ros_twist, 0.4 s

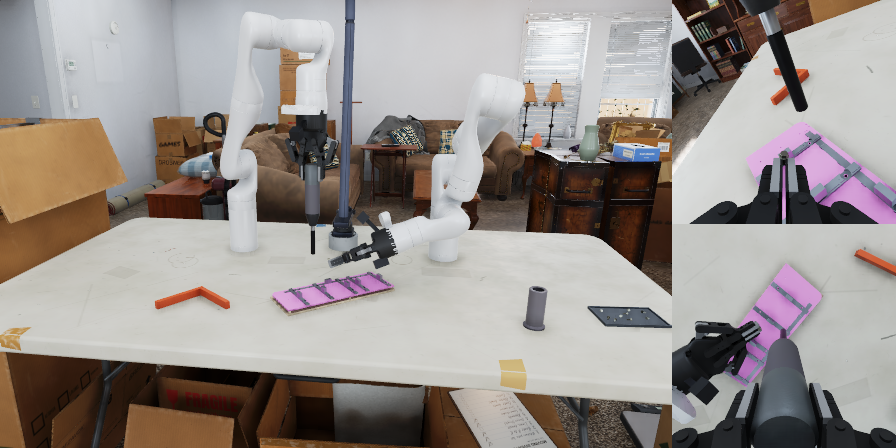R 410 -28 332, -1 -1 -100, -25 -97 1, 37. L 421 38 105, 24 -91 -34, -93 -12 -34, 2. Camera 1583 190 542, -95 -13 -28, -13 99 0

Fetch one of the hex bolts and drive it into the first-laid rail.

right_twist: {linear: {x: 0.000, y: 0.000, z: -0.012}, angular: {x: -0.01, y: 0.01, z: -0.02}}
right_gripper: {position: 0.000}
left_twist: {linear: {x: -0.022, y: -0.090, z: -0.028}, angular: {x: -0.34, y: 0.65, z: 0.23}}
left_gripper: {position: 0.001}
